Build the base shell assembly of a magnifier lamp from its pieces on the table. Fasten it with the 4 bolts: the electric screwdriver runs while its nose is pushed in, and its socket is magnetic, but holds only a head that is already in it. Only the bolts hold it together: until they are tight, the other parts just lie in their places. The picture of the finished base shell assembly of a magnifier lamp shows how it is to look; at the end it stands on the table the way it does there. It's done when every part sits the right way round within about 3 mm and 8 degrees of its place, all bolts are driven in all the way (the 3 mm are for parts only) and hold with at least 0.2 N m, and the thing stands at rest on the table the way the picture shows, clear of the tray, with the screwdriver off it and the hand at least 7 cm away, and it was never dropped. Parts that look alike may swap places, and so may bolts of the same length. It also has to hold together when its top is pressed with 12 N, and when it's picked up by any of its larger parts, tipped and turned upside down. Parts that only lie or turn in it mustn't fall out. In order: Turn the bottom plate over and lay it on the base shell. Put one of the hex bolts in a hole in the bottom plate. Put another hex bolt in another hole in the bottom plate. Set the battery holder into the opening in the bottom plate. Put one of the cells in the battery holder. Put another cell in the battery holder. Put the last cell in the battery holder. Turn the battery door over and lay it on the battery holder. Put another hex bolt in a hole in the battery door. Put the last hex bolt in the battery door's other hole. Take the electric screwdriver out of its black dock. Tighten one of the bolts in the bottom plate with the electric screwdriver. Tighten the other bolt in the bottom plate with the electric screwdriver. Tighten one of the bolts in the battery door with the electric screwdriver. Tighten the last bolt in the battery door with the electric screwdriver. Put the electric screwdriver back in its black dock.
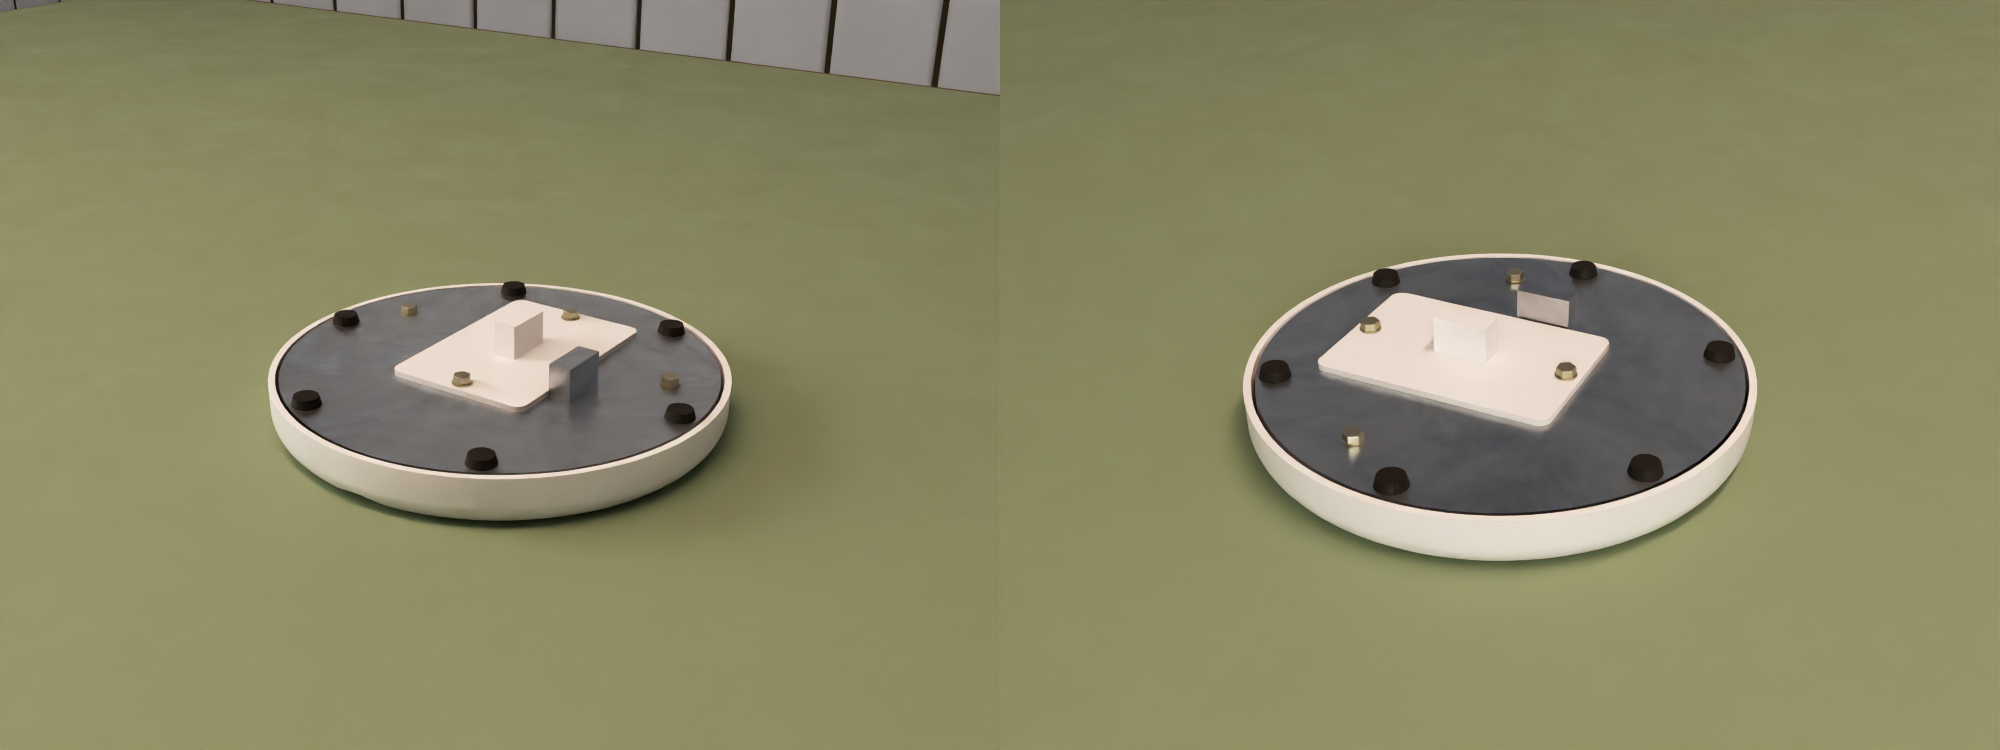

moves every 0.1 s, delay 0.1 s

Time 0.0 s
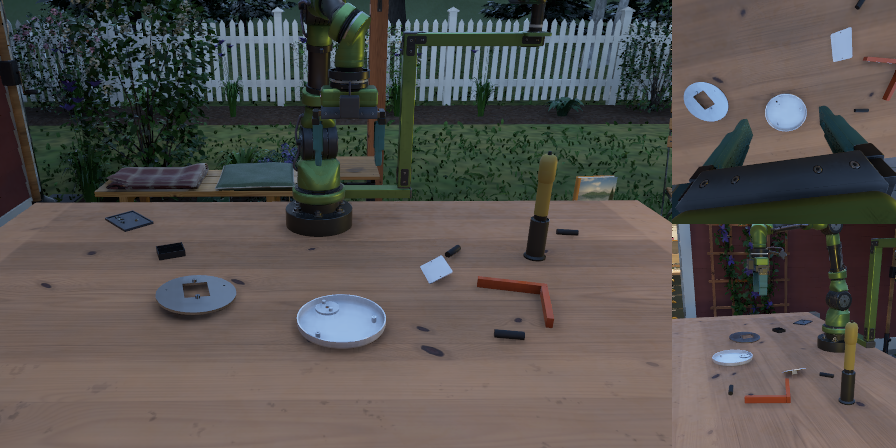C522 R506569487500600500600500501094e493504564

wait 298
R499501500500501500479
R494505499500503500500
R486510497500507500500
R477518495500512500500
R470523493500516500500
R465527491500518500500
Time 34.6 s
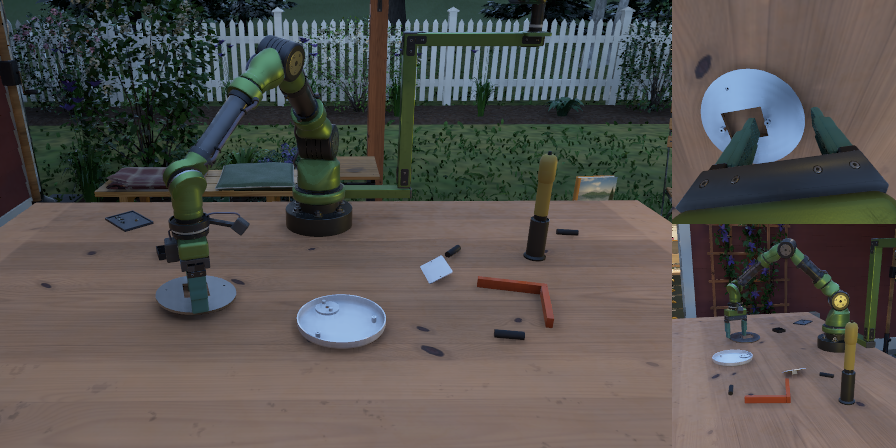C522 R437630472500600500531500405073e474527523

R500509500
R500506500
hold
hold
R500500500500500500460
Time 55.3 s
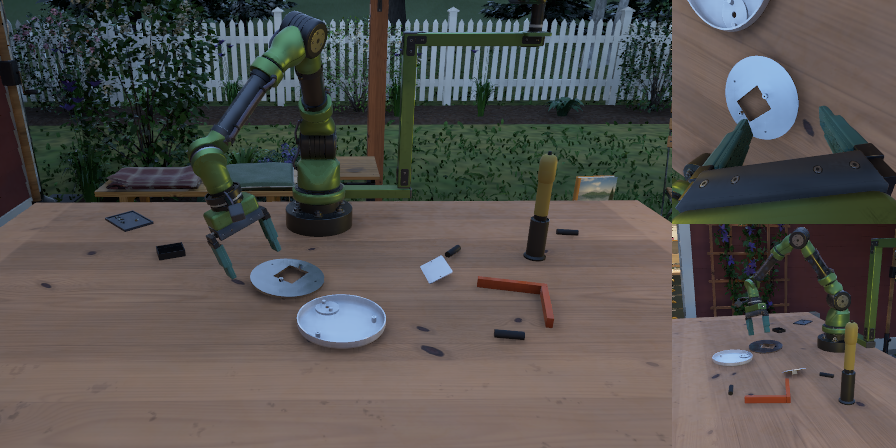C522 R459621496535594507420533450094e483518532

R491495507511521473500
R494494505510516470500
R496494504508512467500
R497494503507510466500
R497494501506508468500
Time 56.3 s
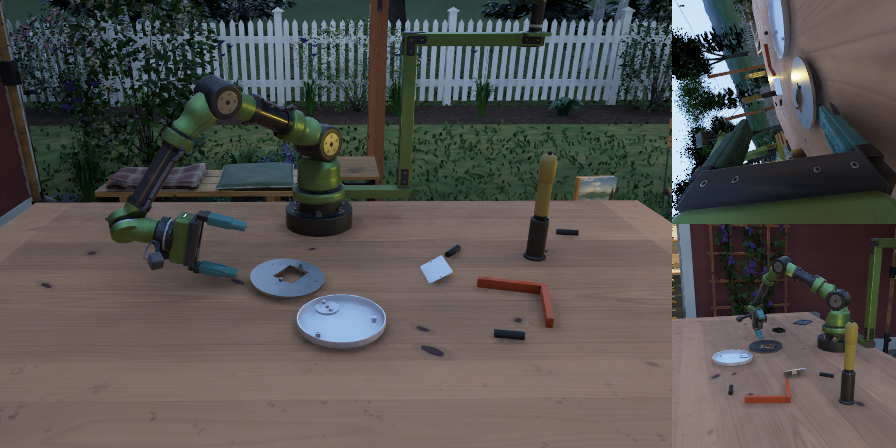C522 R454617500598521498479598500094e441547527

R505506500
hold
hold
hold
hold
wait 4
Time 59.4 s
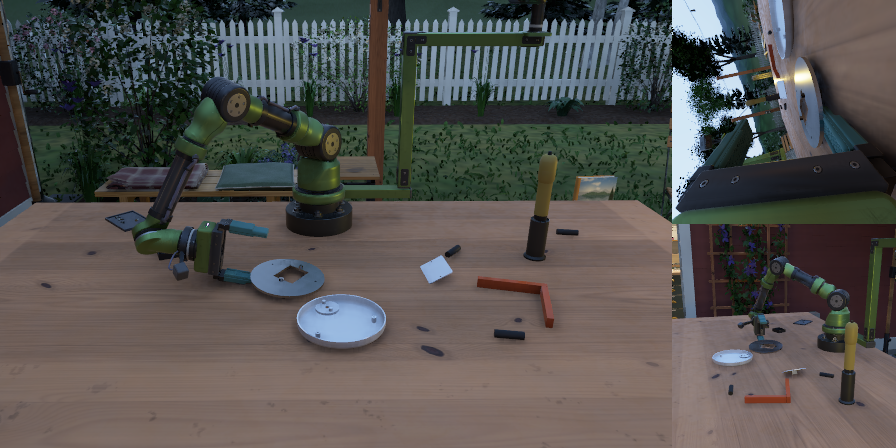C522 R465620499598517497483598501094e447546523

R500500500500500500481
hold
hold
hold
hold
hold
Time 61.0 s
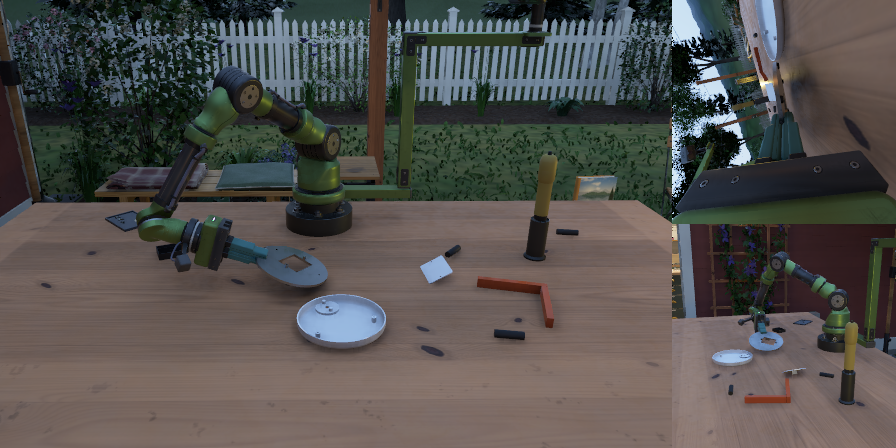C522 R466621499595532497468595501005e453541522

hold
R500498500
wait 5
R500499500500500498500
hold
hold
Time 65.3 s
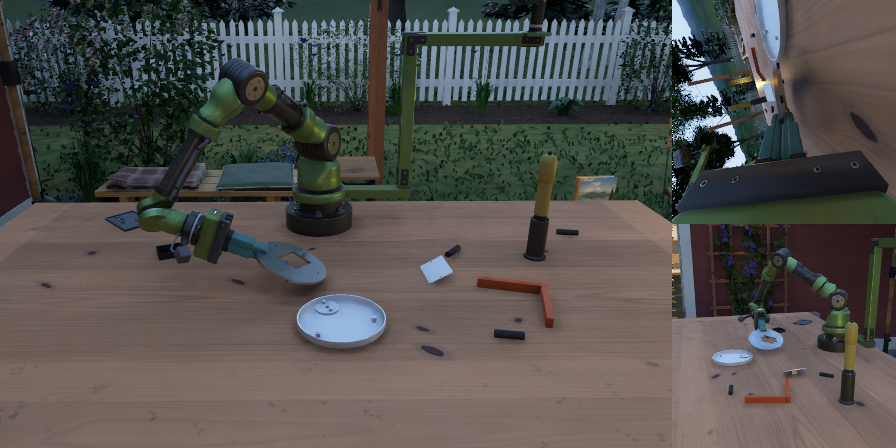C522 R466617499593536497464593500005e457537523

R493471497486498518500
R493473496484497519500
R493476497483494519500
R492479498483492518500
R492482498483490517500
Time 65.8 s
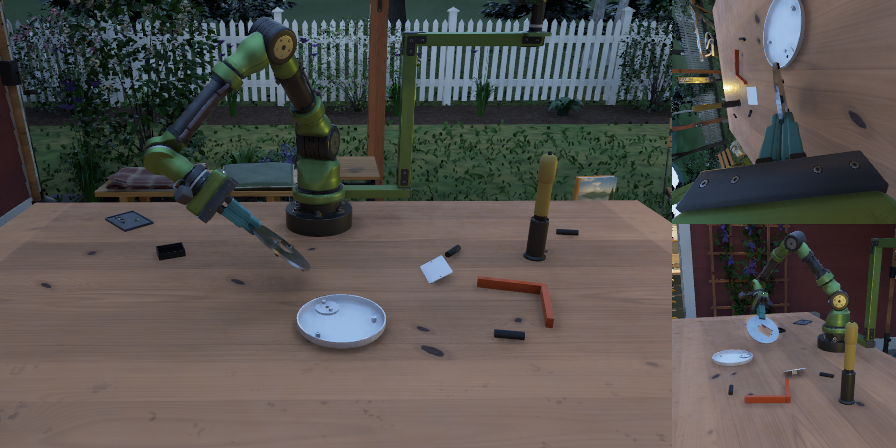C522 R463605498578561489438576479005e471518535

R492484498483488517500
R493487498483486516500
R493489499483484515500
R495492499483482513500
R495493499484481512500
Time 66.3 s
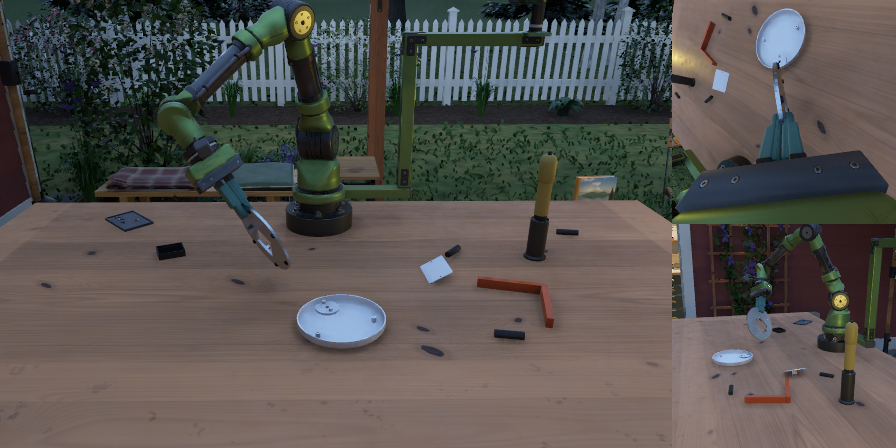C522 R458597497555581481427536441005e479509549

R496495498484481511500
R497496498483481511500
R498497498483480510500
R498498498483480509500
R498500497482480508500
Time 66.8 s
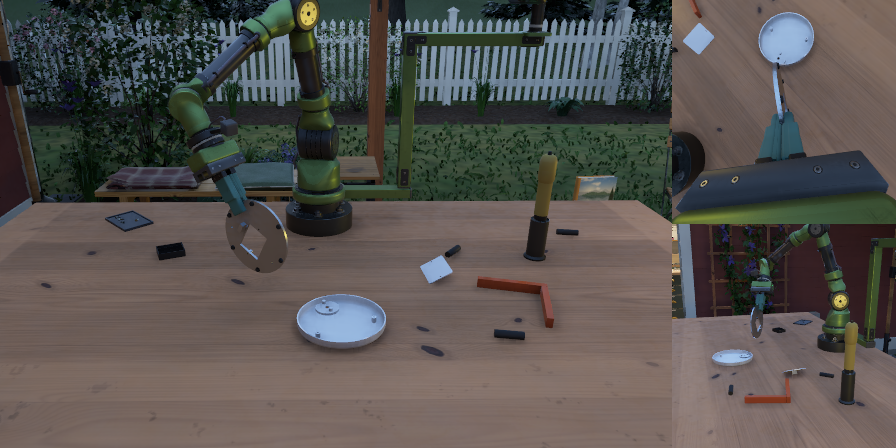C522 R456595496545585473450498413005e481507556

R499501496481481508500
R500503496480481507500
R501505495479482506500
R501507495478484506500
R502509494477485506500
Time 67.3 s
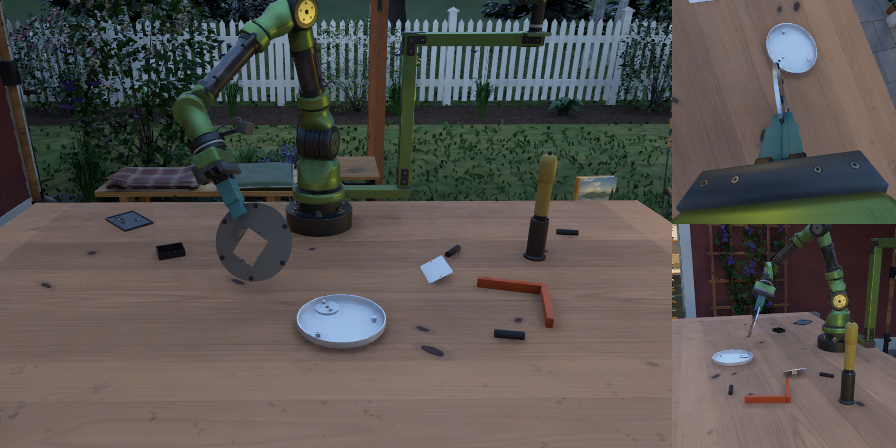C522 R456597494544580459485461409005e479506558

R501512494476487506500
R501515493474489506500
R501517493473491505500
R501519493473493504500
R500520493475496504500
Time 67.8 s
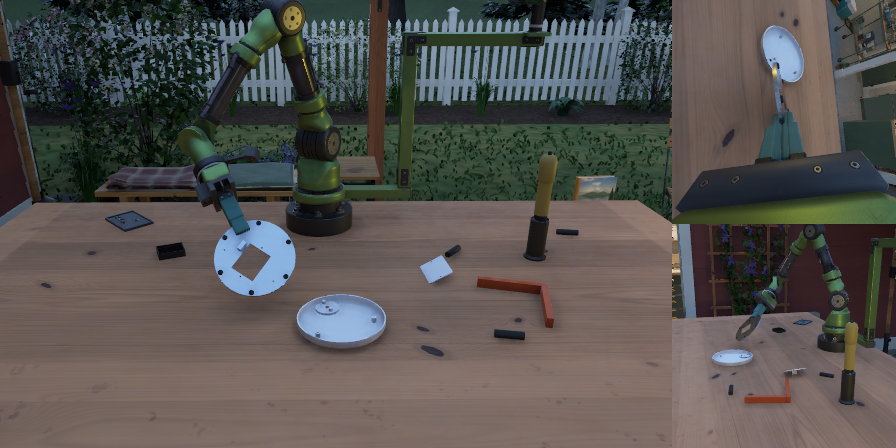C522 R457604490547564439508428431005e472510552

R500519494477499503500
R500517496482499502500
R500516497487499501500
R500516498492499501500
R500515499495500500500
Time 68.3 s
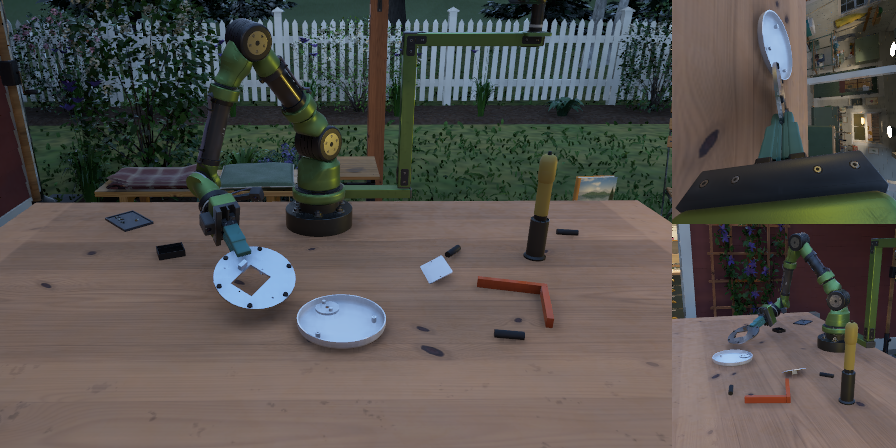C522 R457615487547537420516407466005e455521542

R500513500
R500510500
hold
R500500500498500499500
hold
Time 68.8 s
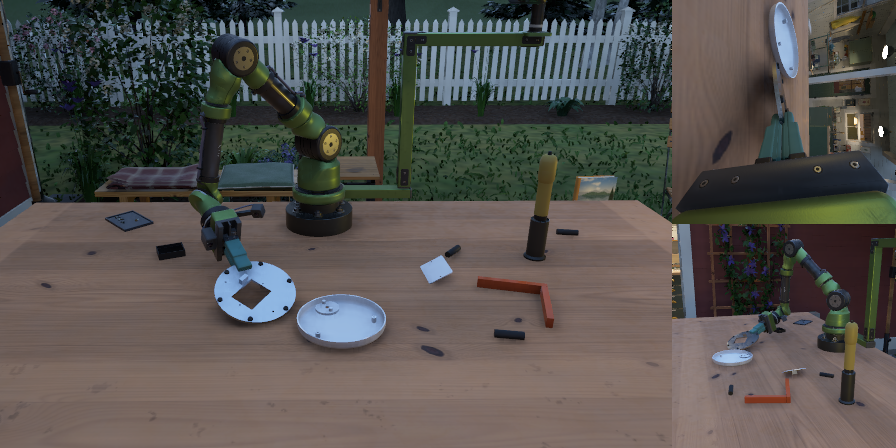C522 R457622487547535419517406469005e450527538

R500499500498499500500
hold
hold
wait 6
R500498500498500499500
hold
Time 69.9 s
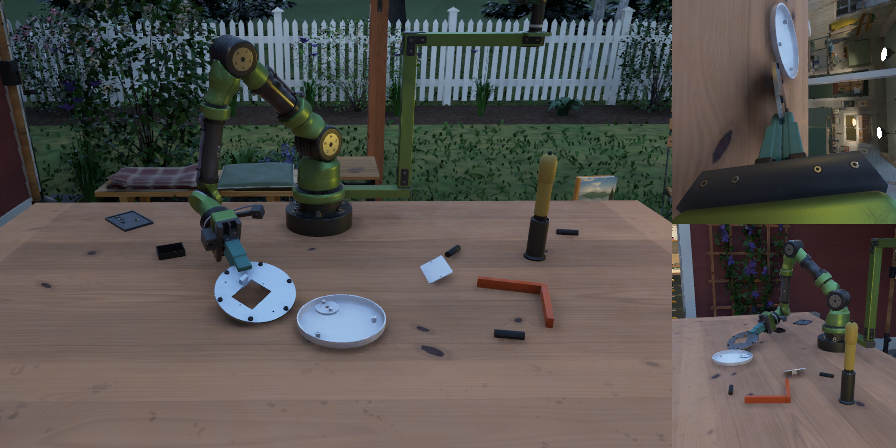C522 R457622487548535419517406470005e450527538

hold
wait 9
R500500500
R500501500
R500501500
R500502499500500500515
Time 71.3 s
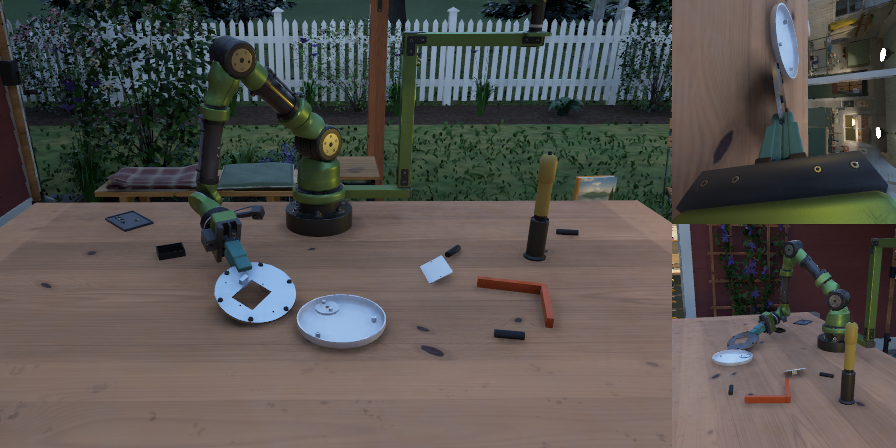C522 R457622487548534419517406471005e449528538

R500501499500500500514
hold
hold
hold
hold
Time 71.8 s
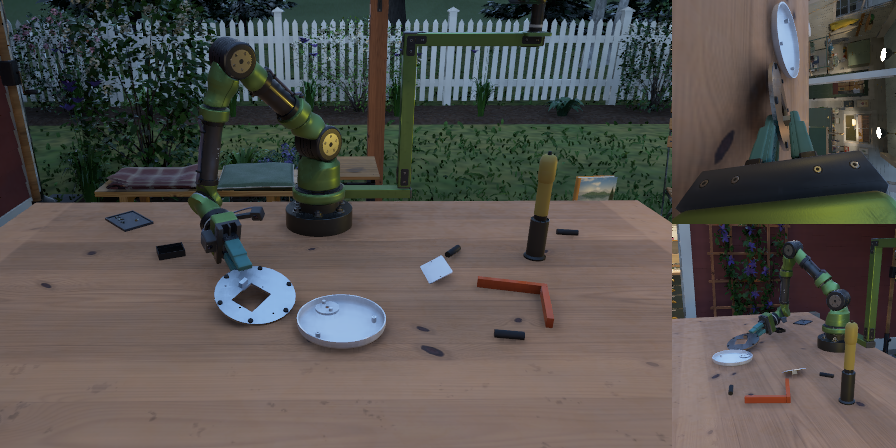C522 R457623487548534419517406470019e449528538

R501500500500500500518
hold
hold
R500500500
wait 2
R500499500500500500519
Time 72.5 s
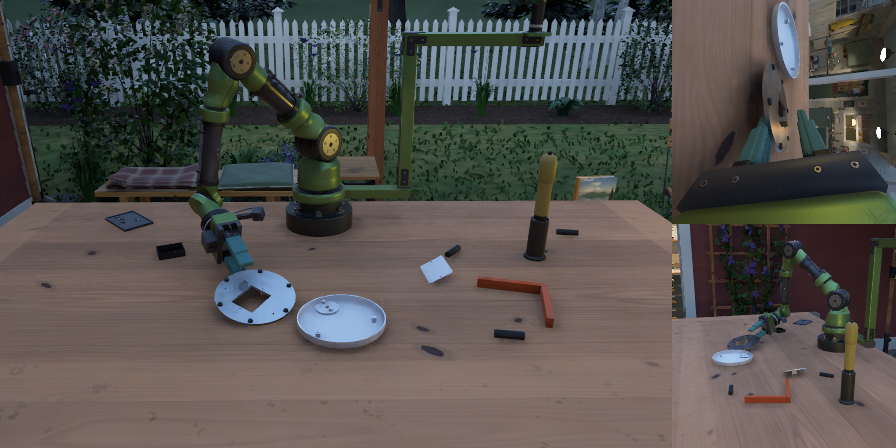C522 R457623487548534419517406470037e449528538

hold
hold
hold
R499500500500500500518
hold
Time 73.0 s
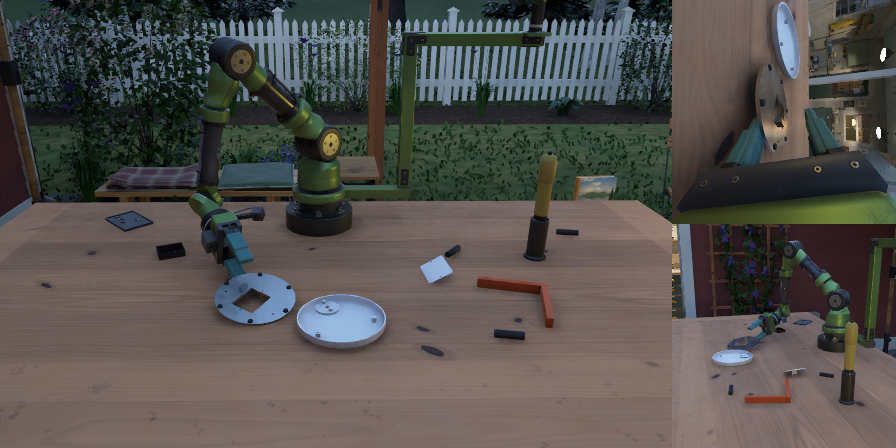C522 R457623487548534419517406470057e449528538

hold
R500499501
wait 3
R499500501
R498500503
R497500504
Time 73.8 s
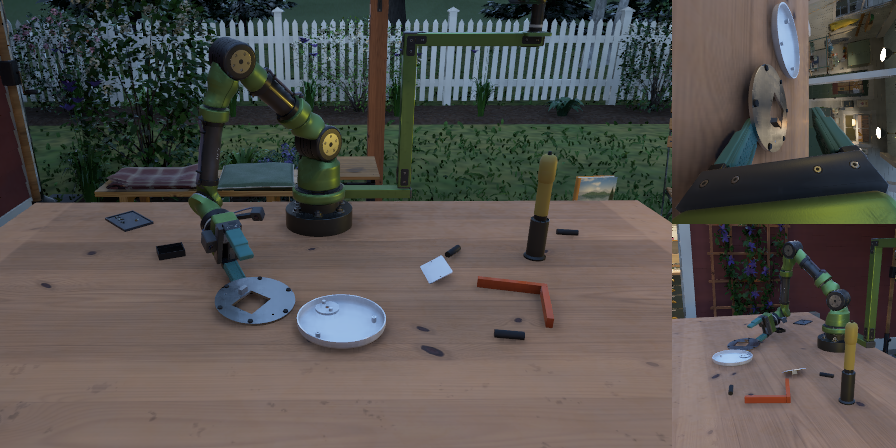C522 R457623487548534419517406470075e449528538

R497499505
R497499506
R496500507
R496500508
R495500509
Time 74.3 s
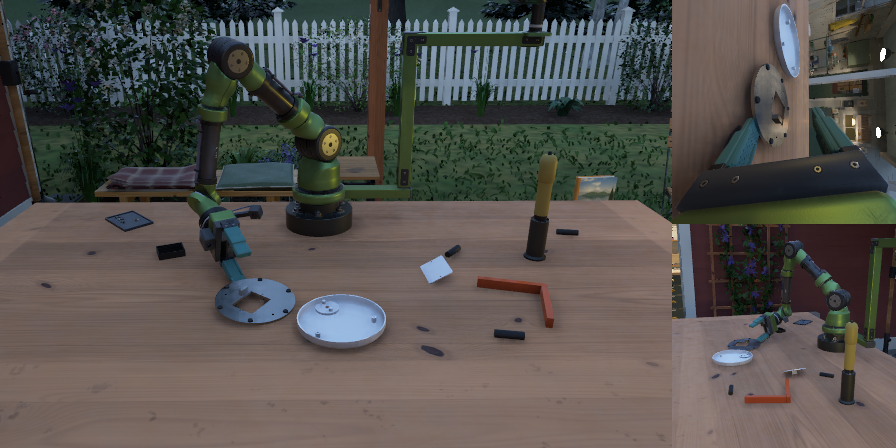C522 R455623490548534419517406470075e447528539

R494500511
R494500510
R497500506
hold
hold
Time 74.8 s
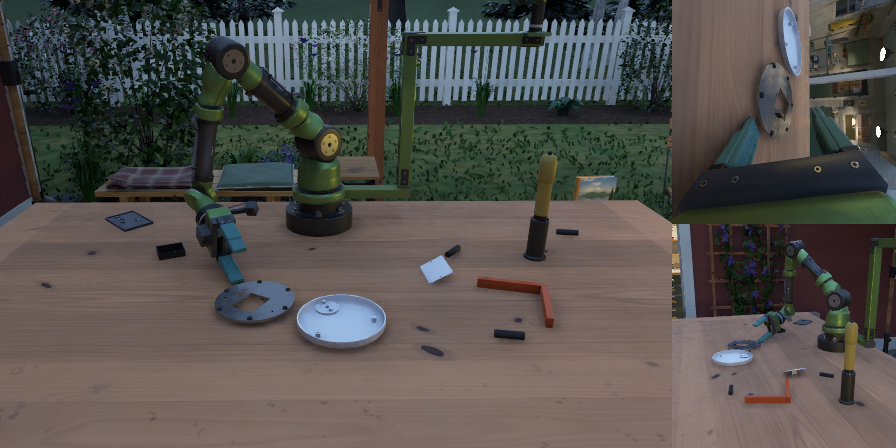C522 R453623494547534419517406470075e445528542

hold
hold
hold
hold
hold
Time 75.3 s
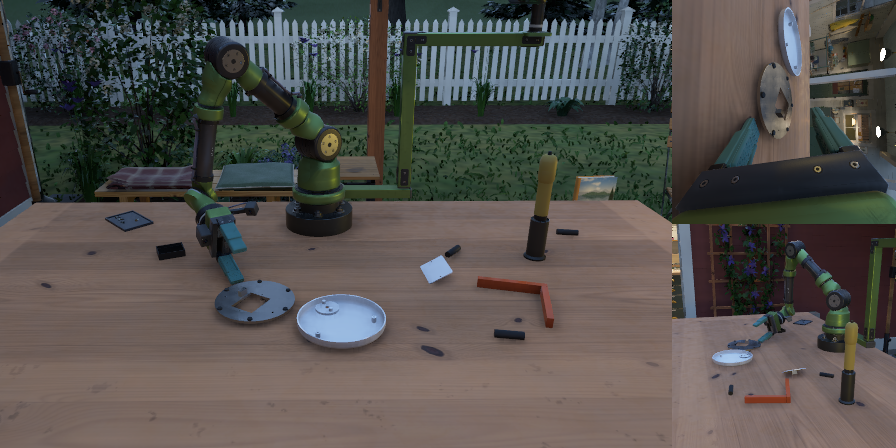C522 R453623494548534419517406470075e445528542

hold
hold
hold
hold
hold
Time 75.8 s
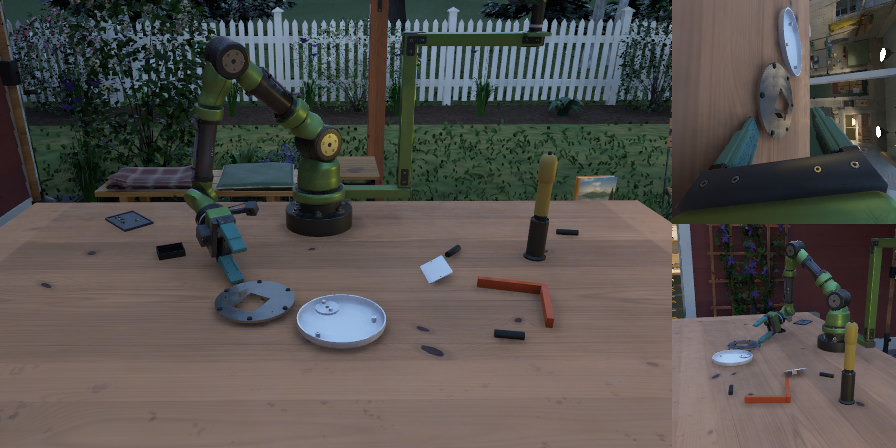C522 R453623494548534419517406470075e445528542

hold
hold
hold
hold
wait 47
R499494501
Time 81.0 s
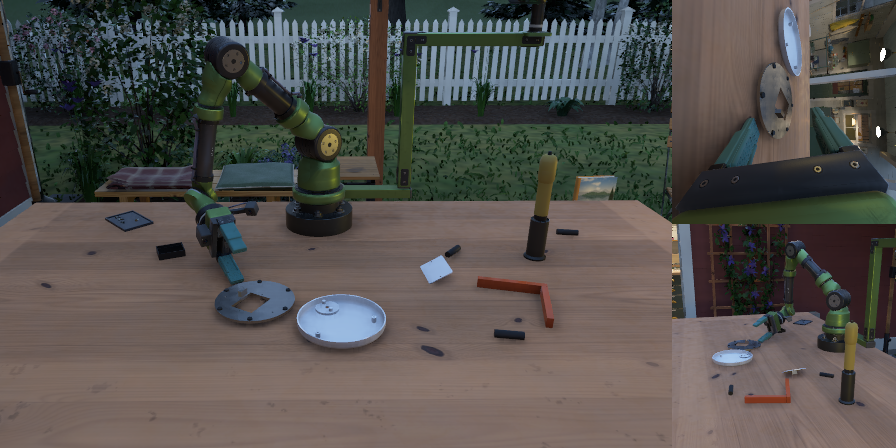C522 R453623494548534419517406470075e445528542

R499487502501500501460
R500485499506498505460
R502489494511495510460
R505494490517492516500
R506499487522489521460
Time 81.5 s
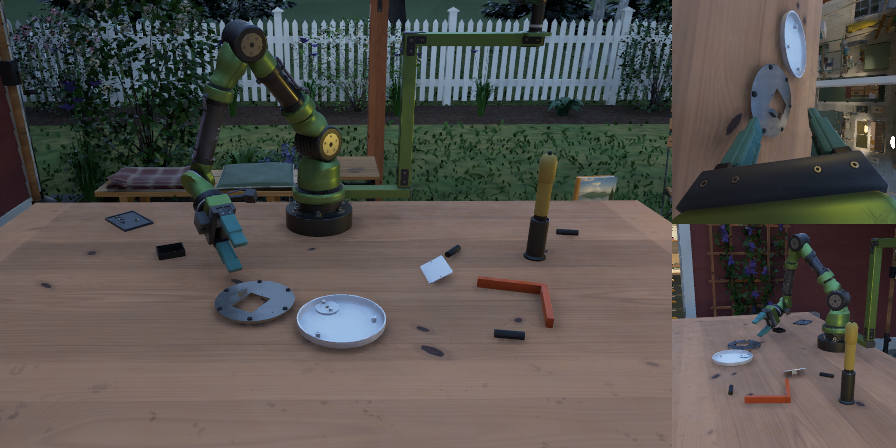C522 R453618493547548426528412461058e454521544

R506502486525488523473
R504504487525488524500
R503506487525488525500
R502506488524487525500
R501505489522488523500
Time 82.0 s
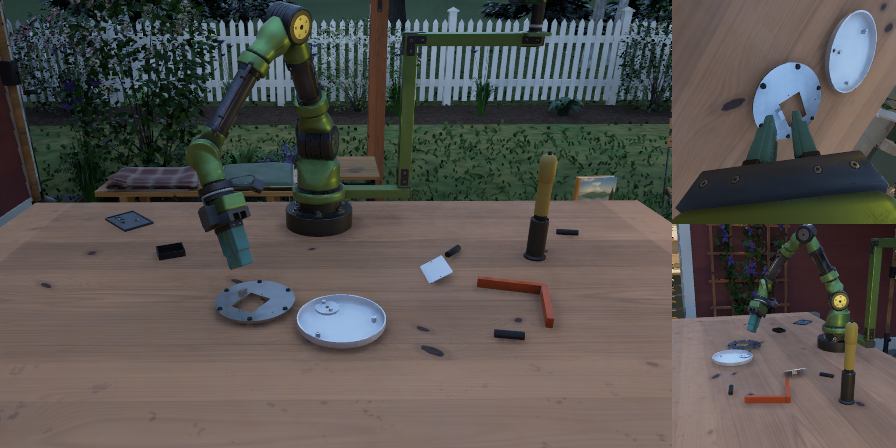C522 R456619486528590467570457442024e477512543

R501504491520489521500e532511477
R501508493517491517500
R500513495512493512500
R500514497507496507500
R501513499
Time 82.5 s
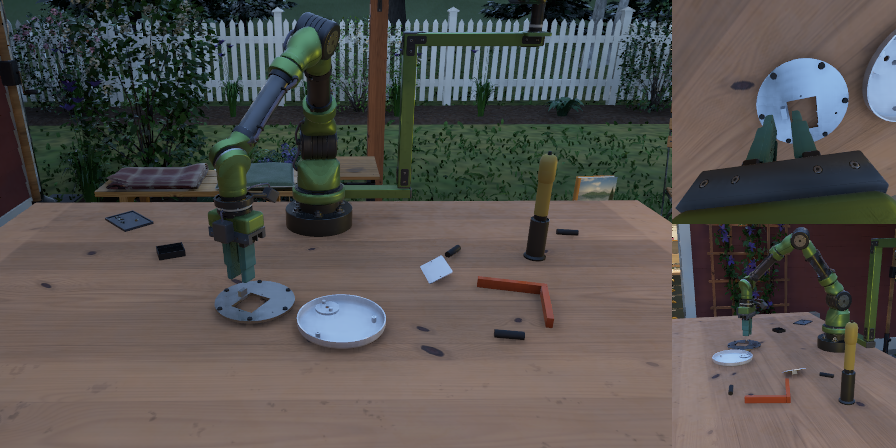C522 R456623482503600498586497449024e491518532

R501508500
hold
R500501500
hold
R500500500
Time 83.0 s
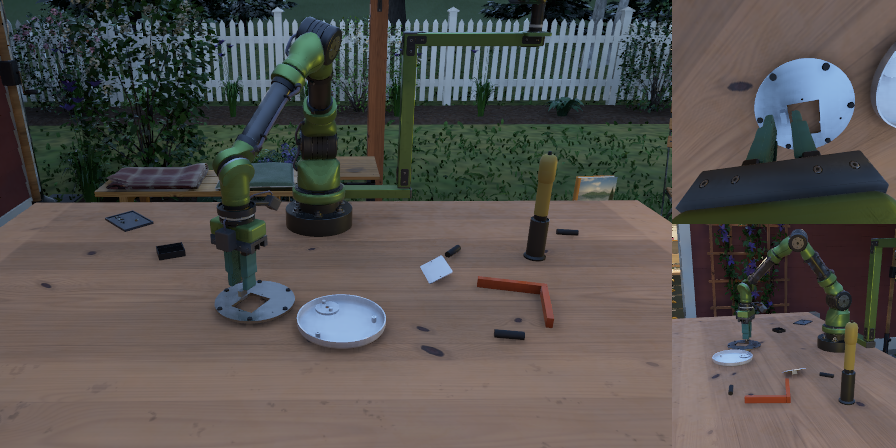C522 R456627482500600500586500450024e492520529

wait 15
R500501500
R500506500
R500511501
R500512501
R499510500
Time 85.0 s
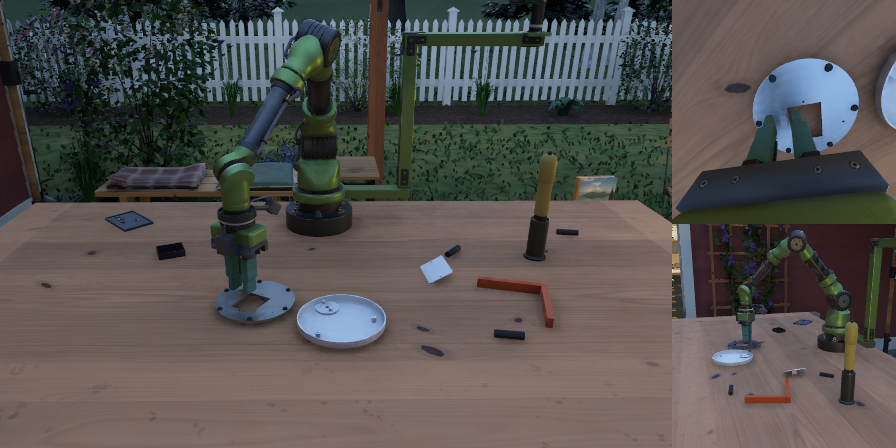C522 R456629482500600500587500450024e492521528

hold
hold
R501500500500500500476
hold
hold
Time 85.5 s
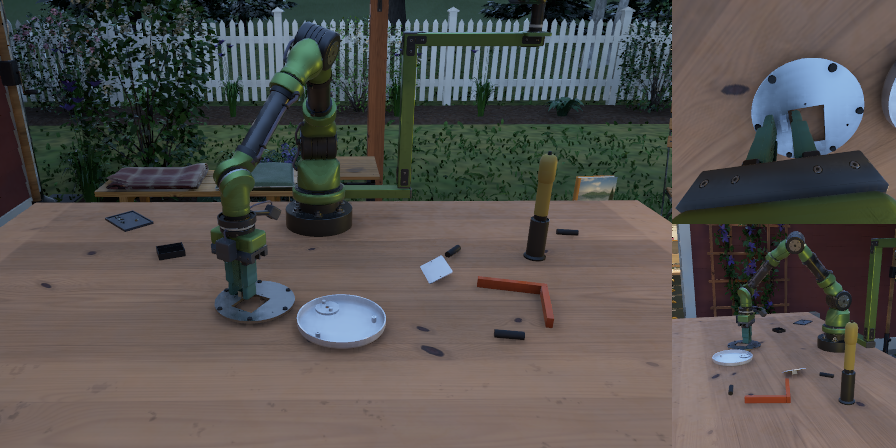C522 R456632482500600500586500450024e491522527

hold
hold
hold
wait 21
R500499500
R501492499500499500500
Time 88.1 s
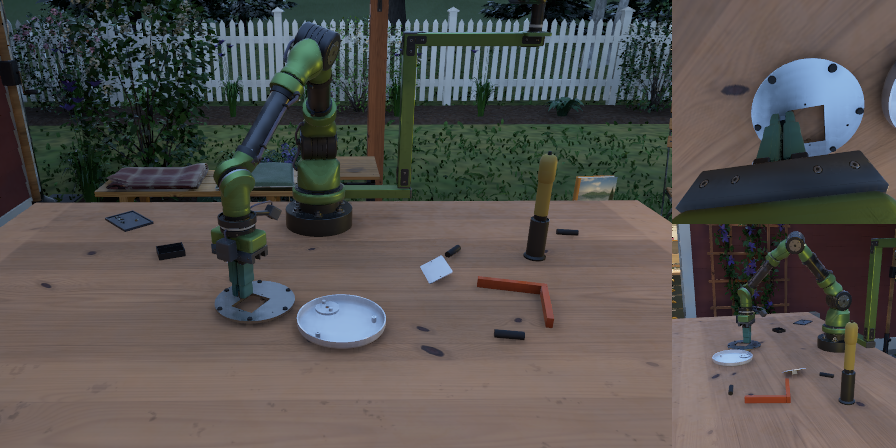C522 R456632482500600500586500450008e492522527

R503484498500498500500
R509480492499493500500
R518480488499488500500
R527484482500482499500
R532489479500478499500
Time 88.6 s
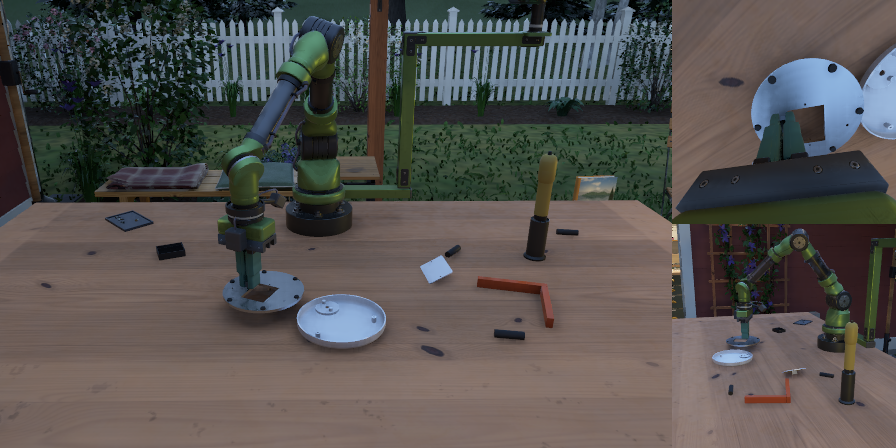C522 R462624478499600500592501462008e494519530

R534492478500475499500
R534493478499475499500
R534494477499476499500
R534496478499476500500
R533497479499477500500
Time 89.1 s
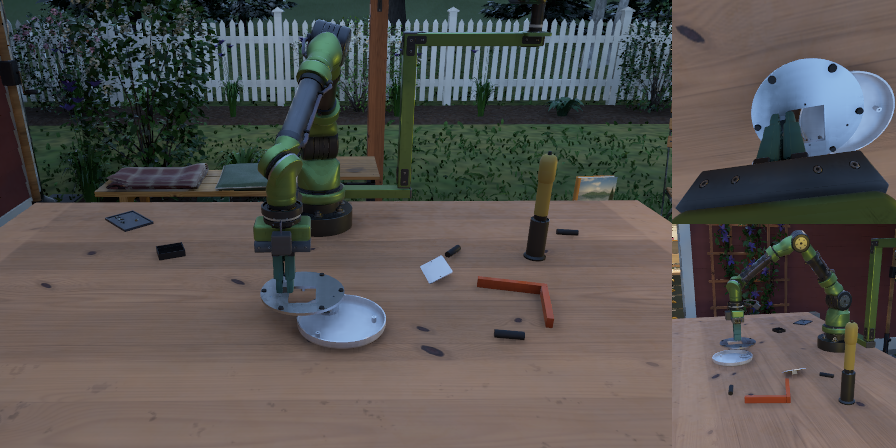C522 R480621467500600500600500506008e498521529

R531498481500478499500
R527499483500481499500
R522502486500485499500
R515507490500489499500
R510511494500493499500
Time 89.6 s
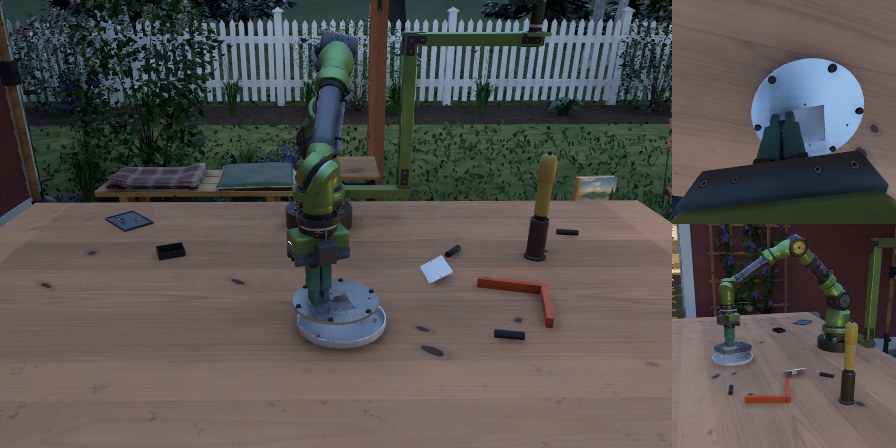C522 R494622458500600500592500540008e501525525

R505511497
R502509499
R500504500
hold
hold
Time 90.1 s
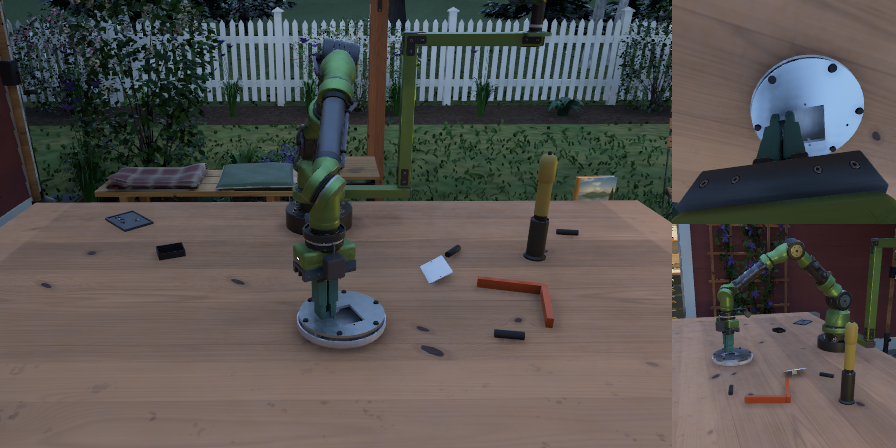C522 R496627457500600500590500544008e502528522

hold
hold
hold
hold
hold
R500499500500499499500
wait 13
R500499500
R500500500
R500501500
hold
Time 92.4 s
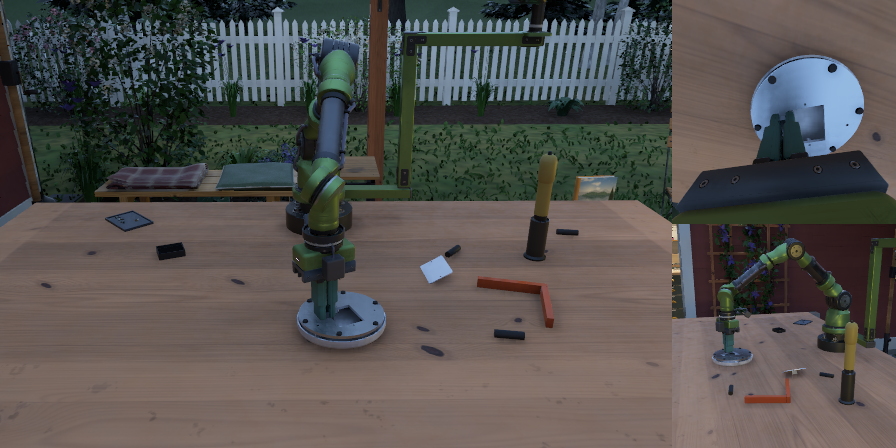C522 R496628457500600500589500545008e502528522

hold
hold
hold
hold
R500499500
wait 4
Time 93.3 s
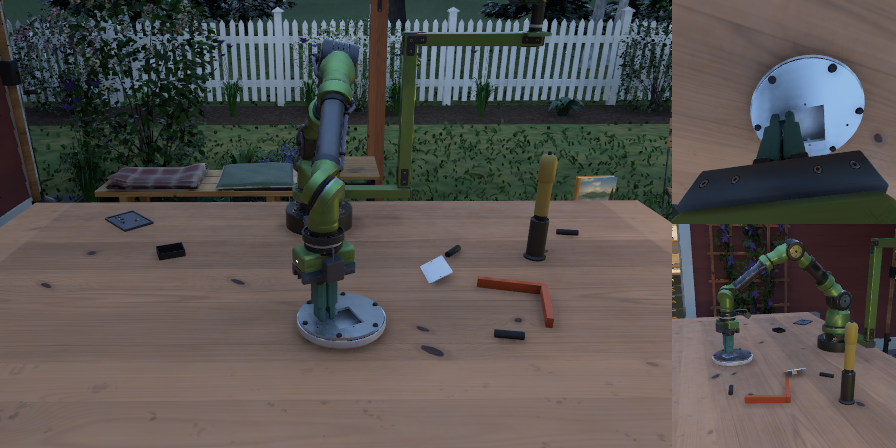C522 R496629457500600500589500545008e502528521

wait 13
R501499500501500499500
R501501500
hold
R500501500
R501501501
hold
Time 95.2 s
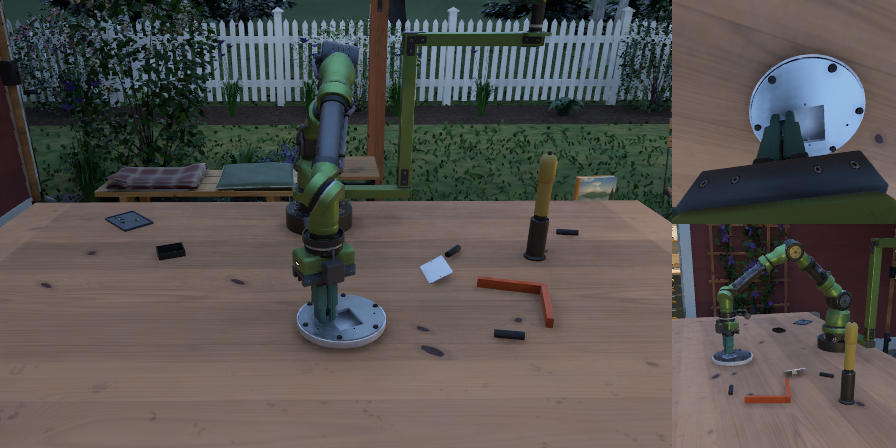C522 R496629457501600501589499545008e502529521

R501499500
hold
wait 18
R500500500500500500515
R500500500500500500509
hold
